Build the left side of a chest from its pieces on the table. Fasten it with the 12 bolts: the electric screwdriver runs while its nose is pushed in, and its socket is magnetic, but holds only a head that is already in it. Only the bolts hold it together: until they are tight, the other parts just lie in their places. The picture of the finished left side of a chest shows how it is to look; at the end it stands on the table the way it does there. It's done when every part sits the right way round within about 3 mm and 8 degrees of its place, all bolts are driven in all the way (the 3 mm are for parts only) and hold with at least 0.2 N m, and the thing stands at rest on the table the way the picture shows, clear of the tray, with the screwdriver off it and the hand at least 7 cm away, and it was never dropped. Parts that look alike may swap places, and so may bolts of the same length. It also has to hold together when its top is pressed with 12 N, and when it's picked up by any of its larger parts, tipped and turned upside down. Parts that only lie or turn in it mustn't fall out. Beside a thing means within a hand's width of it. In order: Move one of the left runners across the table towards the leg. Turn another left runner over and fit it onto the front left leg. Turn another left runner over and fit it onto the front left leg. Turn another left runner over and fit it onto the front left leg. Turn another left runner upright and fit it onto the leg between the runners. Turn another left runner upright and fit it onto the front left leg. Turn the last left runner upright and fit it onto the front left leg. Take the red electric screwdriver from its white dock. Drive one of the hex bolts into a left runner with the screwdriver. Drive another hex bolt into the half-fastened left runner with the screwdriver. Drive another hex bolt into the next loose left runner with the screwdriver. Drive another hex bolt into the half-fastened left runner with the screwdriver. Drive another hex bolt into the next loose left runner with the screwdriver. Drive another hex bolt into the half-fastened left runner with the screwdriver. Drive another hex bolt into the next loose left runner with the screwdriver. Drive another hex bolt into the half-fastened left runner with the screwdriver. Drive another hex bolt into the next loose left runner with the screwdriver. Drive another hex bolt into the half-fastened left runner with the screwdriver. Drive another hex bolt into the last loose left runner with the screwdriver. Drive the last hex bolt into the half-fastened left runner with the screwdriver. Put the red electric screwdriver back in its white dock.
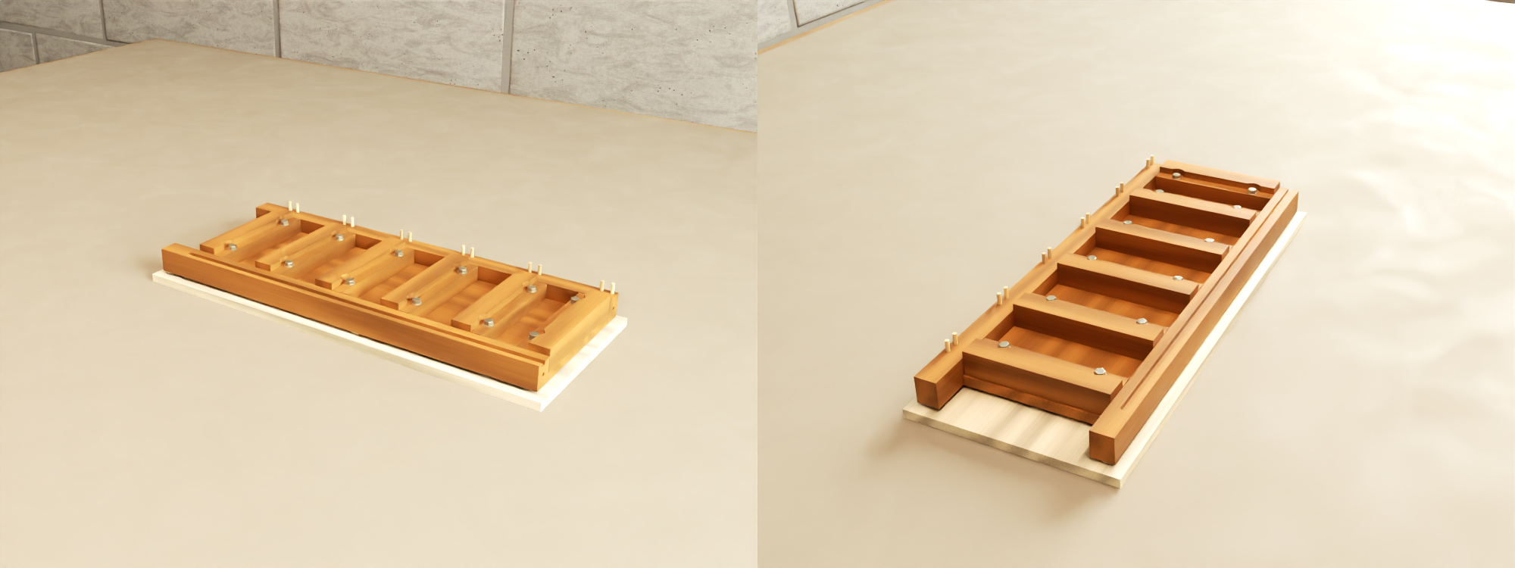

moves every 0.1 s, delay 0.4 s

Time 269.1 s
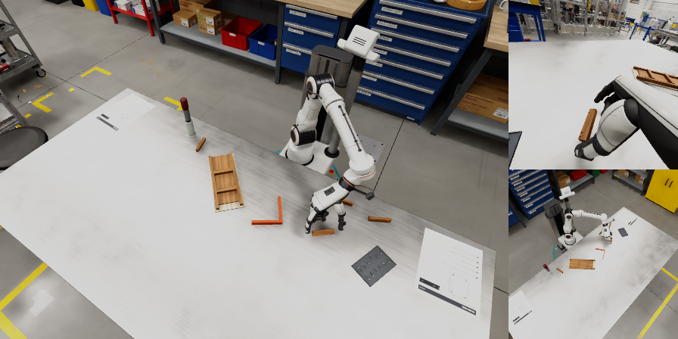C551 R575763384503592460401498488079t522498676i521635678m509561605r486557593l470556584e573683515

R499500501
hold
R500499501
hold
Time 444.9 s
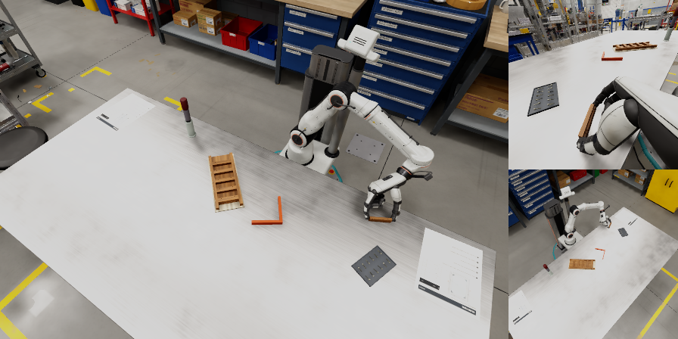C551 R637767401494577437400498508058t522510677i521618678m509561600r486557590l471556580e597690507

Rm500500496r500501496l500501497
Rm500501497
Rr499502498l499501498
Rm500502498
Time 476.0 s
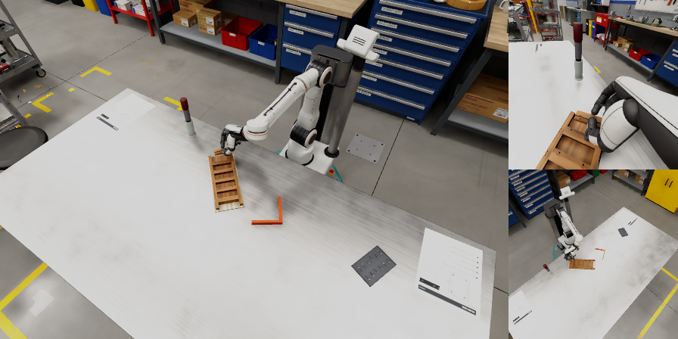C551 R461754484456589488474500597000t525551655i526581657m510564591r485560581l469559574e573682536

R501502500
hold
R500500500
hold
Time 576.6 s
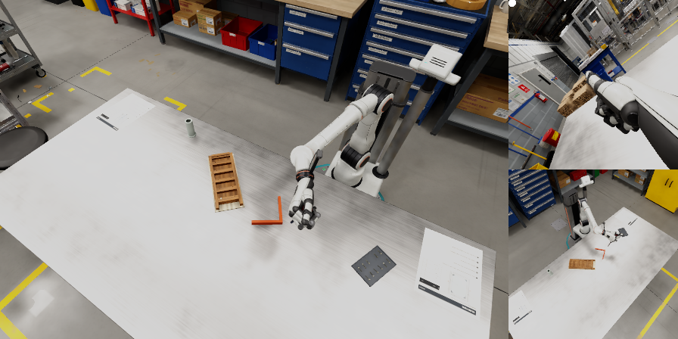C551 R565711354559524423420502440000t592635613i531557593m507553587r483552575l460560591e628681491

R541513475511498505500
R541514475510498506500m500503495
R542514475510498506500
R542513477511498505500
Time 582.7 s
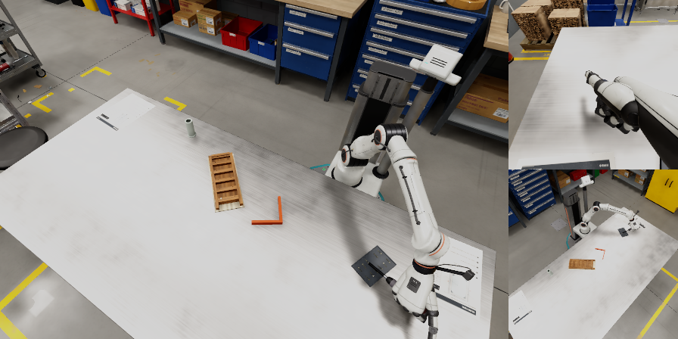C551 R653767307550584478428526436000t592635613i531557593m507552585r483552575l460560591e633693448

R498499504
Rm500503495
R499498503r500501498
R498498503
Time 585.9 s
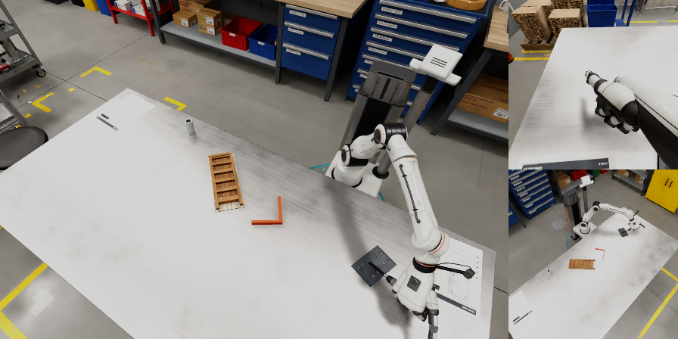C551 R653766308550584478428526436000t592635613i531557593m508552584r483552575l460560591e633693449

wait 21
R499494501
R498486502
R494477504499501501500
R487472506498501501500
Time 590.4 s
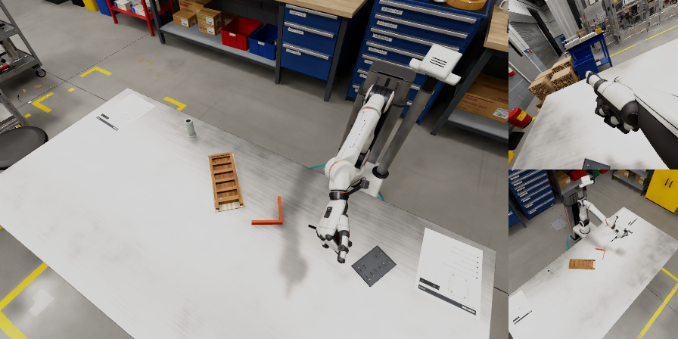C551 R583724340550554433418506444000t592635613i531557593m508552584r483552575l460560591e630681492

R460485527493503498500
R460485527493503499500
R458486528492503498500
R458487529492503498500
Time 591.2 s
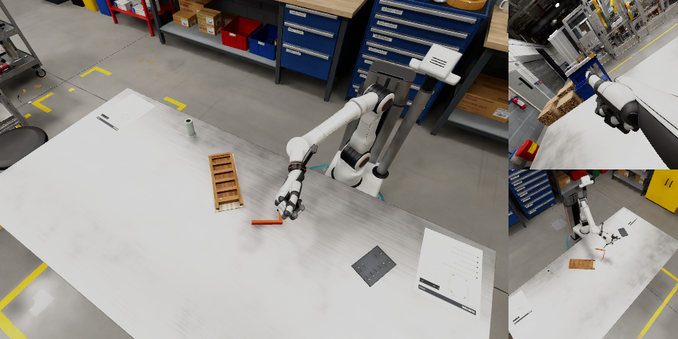C551 R546710363545531416412498452000t592635613i531557593m508552584r483552575l460560591e628681491

R460489529493503498500
R461490529493503498500
R461491530492504498500
R462492530492504498500
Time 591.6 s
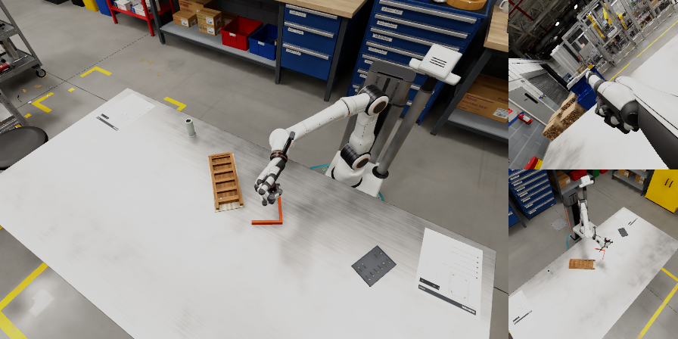C551 R524704378541517410410495457000t592636613i531557593m508552584r483552575l460560591e619682488

R466493527493503498500
R473495522495502498500
R478498518495502499500
R482503515496502499500
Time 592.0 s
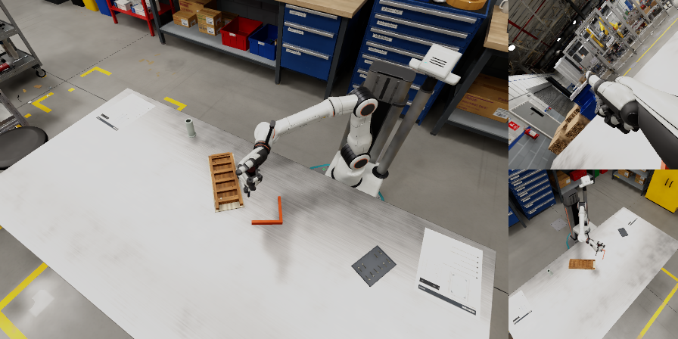C551 R509700389538506408408493462000t592636613i531557593m508552584r483552575l460560591e611684488

R485510512497502499500
R492512508
R498511504
R501507501
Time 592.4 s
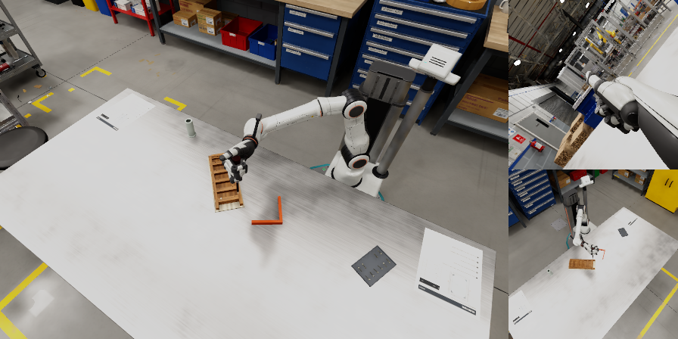C551 R496698400535496406406492466000t592636613i531557593m508552584r483552575l460560591e602686488

R501504500500500500500
hold
R502499500501500500500
hold
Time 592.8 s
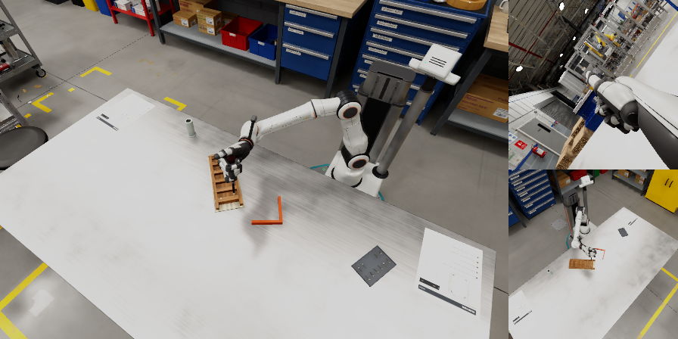C551 R491703404533493406406492468000t592636613i531557593m508552584r483552575l460560591e598688488

hold
hold
hold
hold
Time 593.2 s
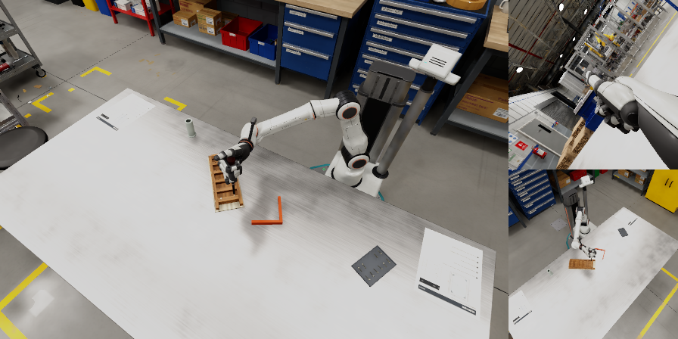C551 R491704404533492406406493468000t592636613i531557593m508552584r483552575l460560591e597688488

hold
hold
hold
hold
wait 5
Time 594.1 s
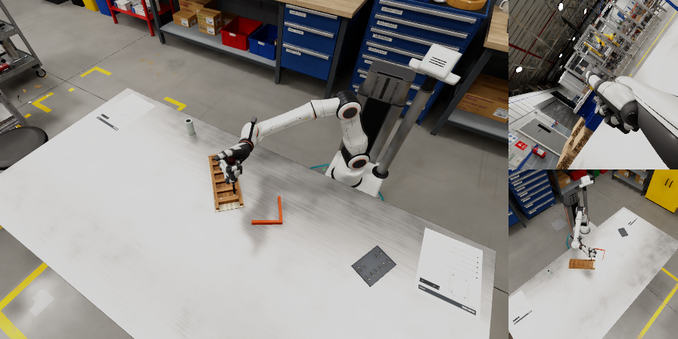C551 R491704403533492406406493468000t592636613i531557593m508552584r483552575l460560591e597688488

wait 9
R501501501
R501503501
R501503501
hold
R501499501
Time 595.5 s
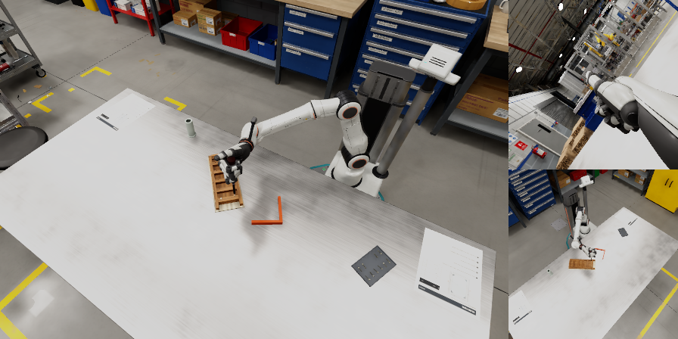C551 R491704403533492406406493468000t592636613i531557593m508552584r483552575l460560591e597688488

R501500501
hold
R501500500
R501500500
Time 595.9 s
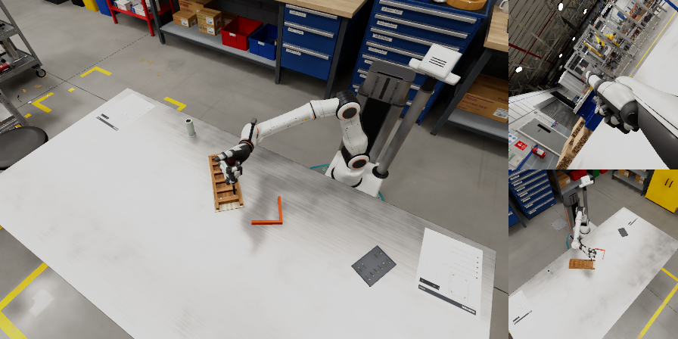C551 R491705404533492406406493468000t592636613i531557593m508552584r483552575l460560591e597688488

R501501500
R501501500
R501502500
R501503500
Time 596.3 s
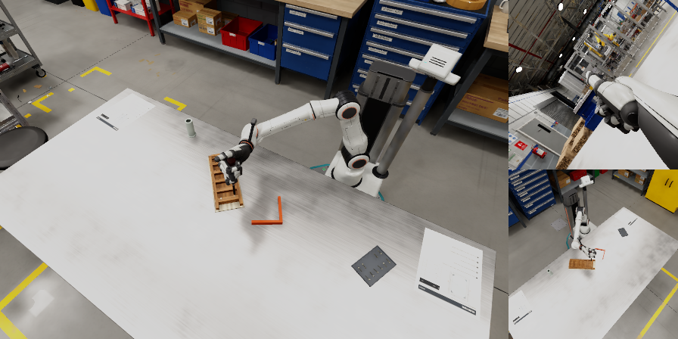C551 R491706404533492406406493468000t592636613i531557593m508552584r483552575l460560591e597688488

R501503500r500501498
R501502500
hold
hold
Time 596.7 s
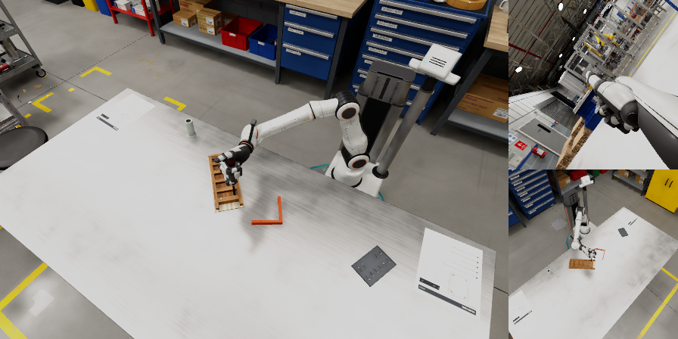C551 R491707404533492406406493468000t592636613i531557593m508552584r483552575l460560591e596688488

hold
hold
hold
hold
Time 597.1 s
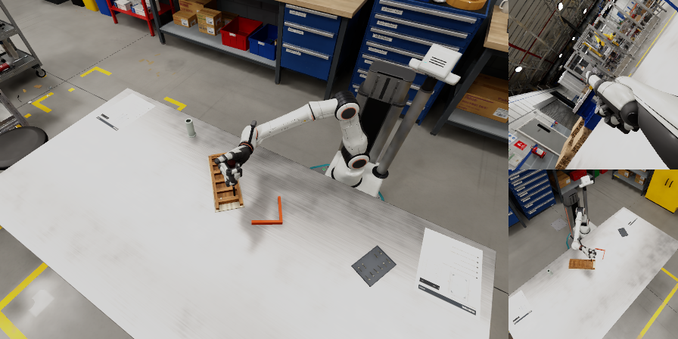C551 R491709404533492406406493468000t592636613i531557593m508552584r484552574l460560591e596688488

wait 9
R501500500
R502502500
R502503500
R501504499l500500498
Ri500502495
R501503500
R501503500m500503496
hold
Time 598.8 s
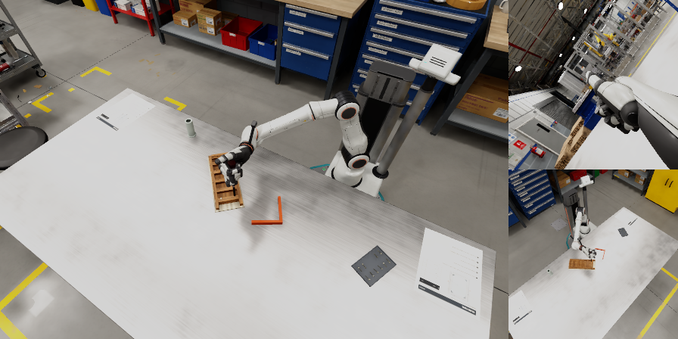C551 R491709404533493406406492468000t592636613i531557593m508552584r484552574l460560591e596688488

R500503500m500503496
hold
hold
Rm500503495
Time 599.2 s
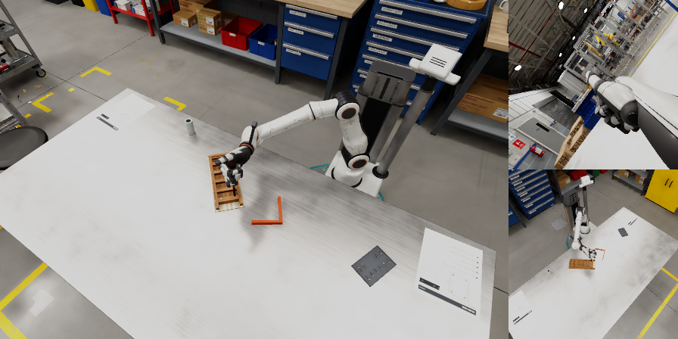C551 R491710403533493406406492468000t592636613i531556592m508552584r484552574l460559591e596688488

R500503501
Rr499501498
hold
R500503500
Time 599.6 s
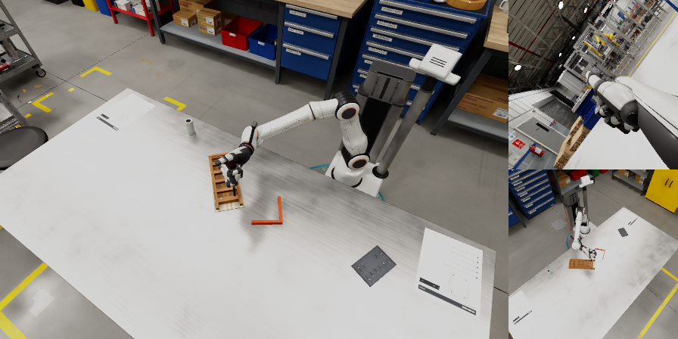C551 R491710403533494406406492468000t592636613i531556592m508552583r484552574l460559591e596688488

Rr500501498
hold
R501503501
hold
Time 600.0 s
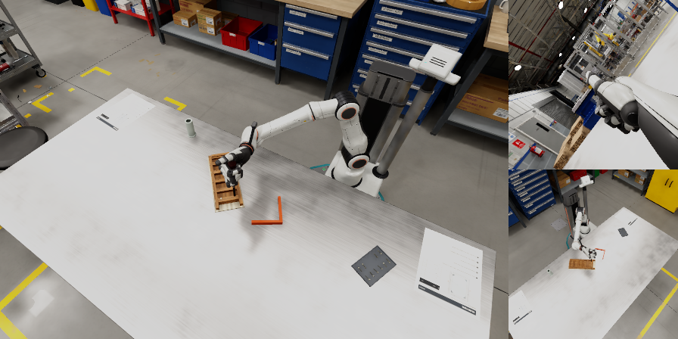C551 R491710403533494406406492468000t592636613i531556592m508552583r483552574l460559591e596688488

R500503501
hold
hold
R500504500
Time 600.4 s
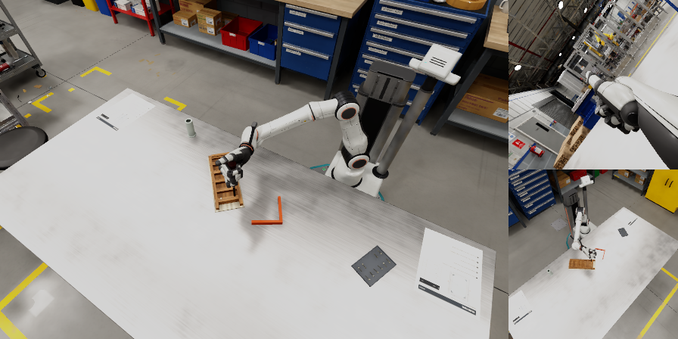C551 R491710403533494406406492468000t592636613i531556592m508552583r483552574l460559591e596688488

hold
R500503501
Rl500500498
hold
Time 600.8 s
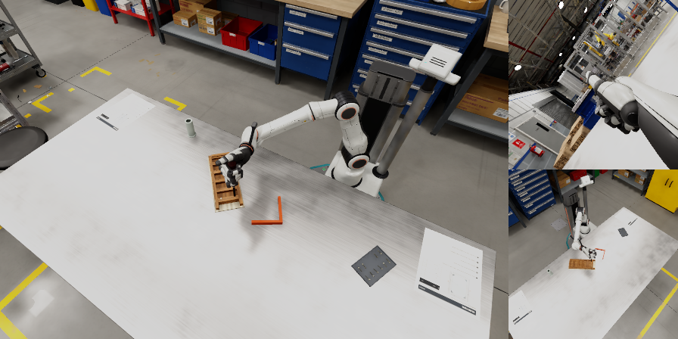C551 R491710403533494406406492468000t592636613i531556592m508552583r483552574l460559591e596688488

hold
R500503500
R500504500
Rr500501498
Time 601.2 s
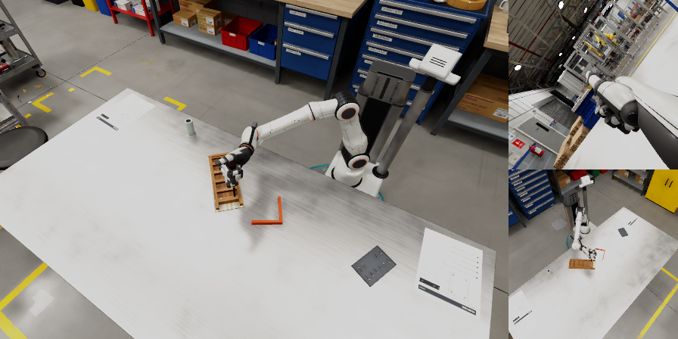C551 R491710403533494406406492468000t592636613i531556592m508551583r483552574l460559591e596688488

R500503501
hold
R500503501
hold
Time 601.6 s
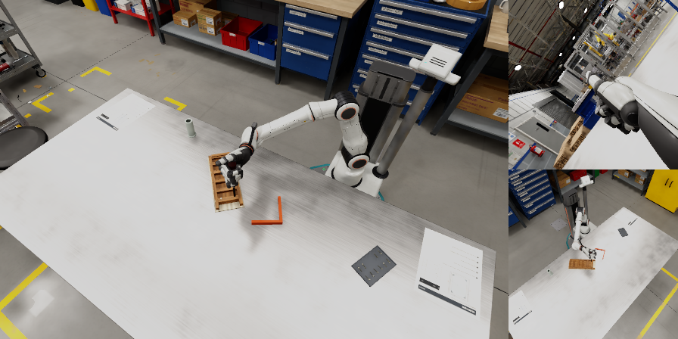C551 R491711403533494406406492468000t592636613i531556592m508551583r483552574l460559591e596689488

hold
hold
R500504501
hold
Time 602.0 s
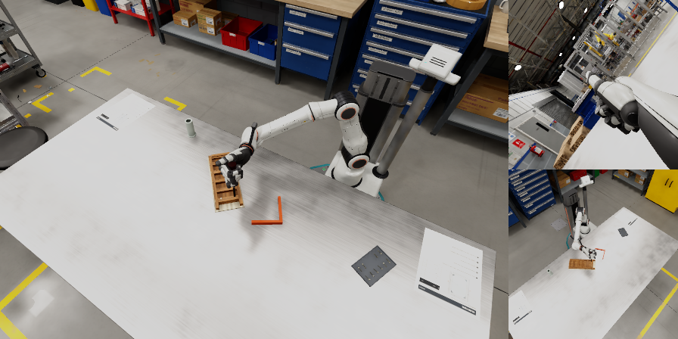C551 R491711403533494406406492468000t592636613i531556592m508551583r483552574l460559591e596689488

hold
hold
hold
hold
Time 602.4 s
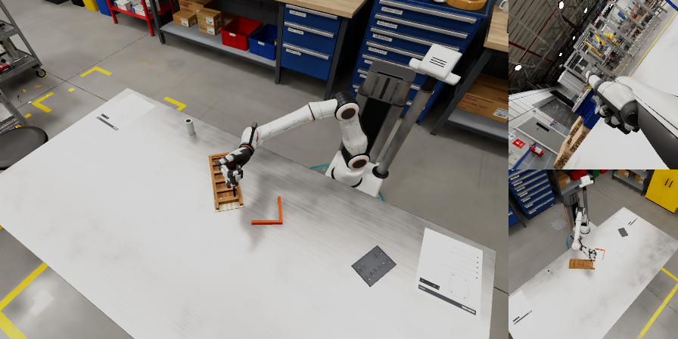C551 R491711403533494406406492468000t592636613i531556592m508551583r483552574l460559591e596689488

hold
hold
R500503500
hold
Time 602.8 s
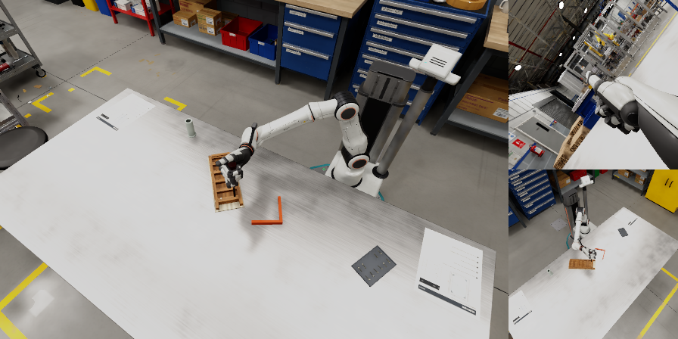C551 R491711403533494406406492468000t592636613i531556592m508551583r483552574l460559591e596689488

Ri500503495m500503496
R500503501r500501498l500500498
hold
hold
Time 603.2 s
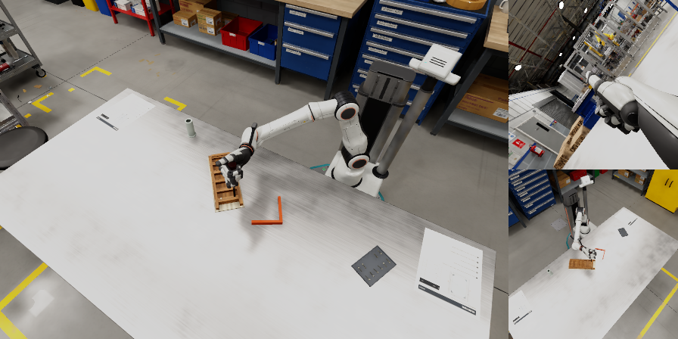C551 R491711403533494406406492468000t592636613i531556592m508551582r483552573l460559590e596689488

hold
hold
hold
hold
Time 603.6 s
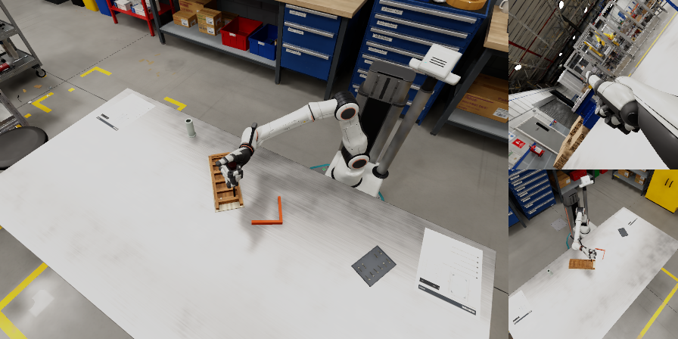C551 R491711403533494406406492468000t592635613i531556591m508551582r483552573l460558590e596689488

hold
hold
hold
hold
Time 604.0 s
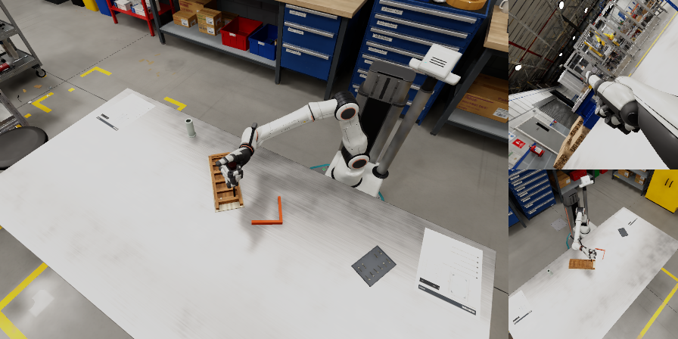C551 R491711403533494406406492468000t592635613i531556591m508551582r483552573l460558590e596689488

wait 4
R499501503498500499500
R497496507497500498500
R492494513494501496500
R487494521489501493500
R485494526487501492500
R483495528486501491500
R483498528486502491500
R482500528486502491500
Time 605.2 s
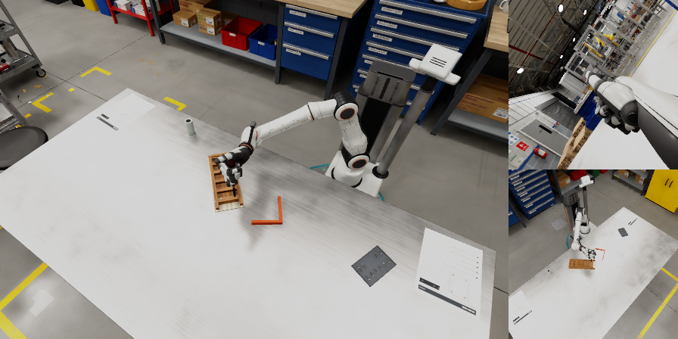C551 R490709406532488406405493468000t592635613i531556591m508551582r483552573l460558590e595689489

R484501525487502491500
R486503522489503492500
R490502515493502495500
R495500508496501497500
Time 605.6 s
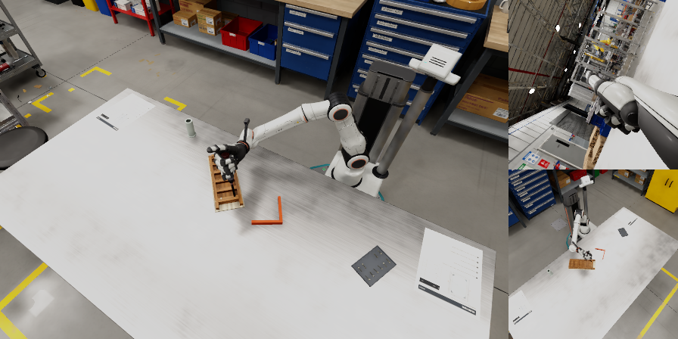C551 R482706417528465410404499471000t592635613i531555591m508551582r483552573l460558590e589692490

R499497504
R500494503m500503496
R499491503
R499489504
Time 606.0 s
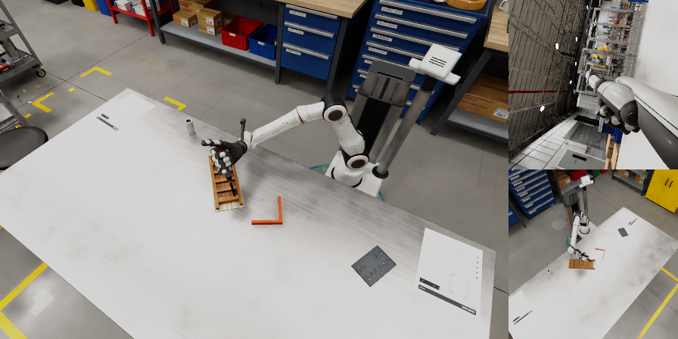C551 R475705427520448417404505474000t592635613i531556591m508551582r483551573l460558590e585694491

R499487505
R498487505
R499490504
R500495502
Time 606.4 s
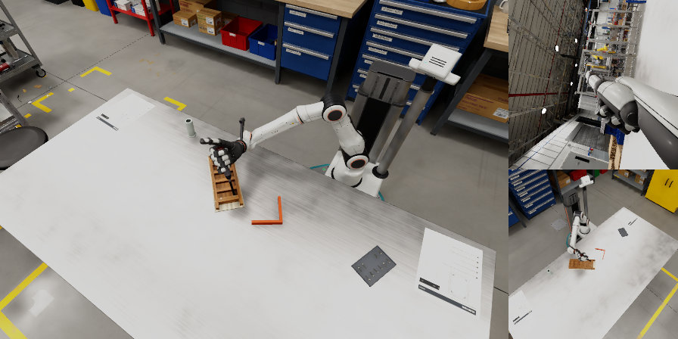C551 R474704429519447417404506474000t592635613i531555591m508551582r483551573l460558590e585694491

hold
R501498500500500500500
R502498500
hold
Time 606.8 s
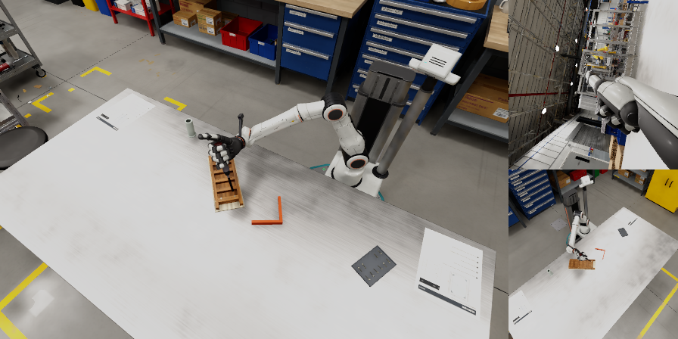C551 R473700431519447417404505474000t592635613i531555591m508551582r483551573l460558590e586693492

hold
hold
hold
hold
hold
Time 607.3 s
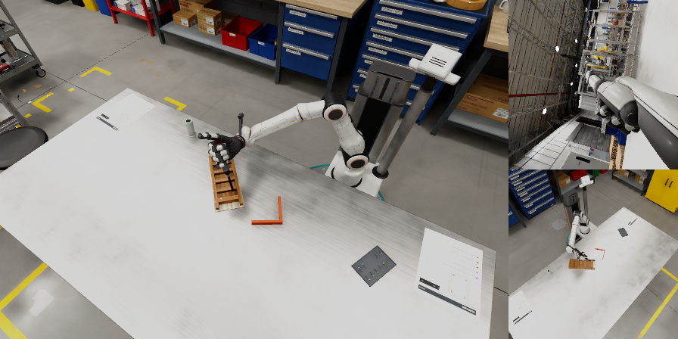C551 R473699431519447417404506474000t592635613i531555591m508551582r483551573l460558590e586693492

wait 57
R502497500
R505491498
R509485494502499501500
R518485487505498502500
R526490481507498503500
R535494474508497504500
R540496469509496505500
R541498467510496505500
